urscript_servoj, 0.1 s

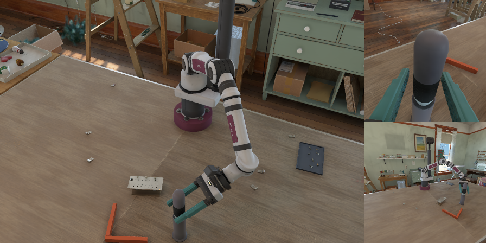R joints -43 59 74 -97 80 -75, 534 196 907, 69 -58 -44, -65 -76 0, 50. Camera 989 457 1718, -66 -34 -67, -45 89 -1
servoj([-0.7423, 1.0266, 1.2837, -1.6969, 1.4028, -1.3153])
rq_move(95)

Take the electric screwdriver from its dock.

servoj([-0.7367, 1.0265, 1.2881, -1.6996, 1.3942, -1.3086])
